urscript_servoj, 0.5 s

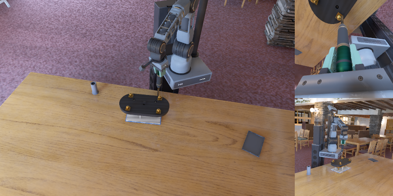R joints 51 0 113 3 78 17, 270 -247 315, -8 19 -98, -94 -35 1, 30. Torso joints 480. Base. Camera 1112 -624 1088, -64 23 -73, 33 94 1
servoj([0.8978, -0.0014, 1.9728, 0.0592, 1.3659, 0.2953])
rq_move(173)
set_torso([0.480])
set_base([0.000, 0.000, 0.0000])

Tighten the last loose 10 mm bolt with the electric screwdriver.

servoj([0.8599, 0.0030, 1.9402, 0.0419, 1.3976, 0.2173])
rq_move(255)
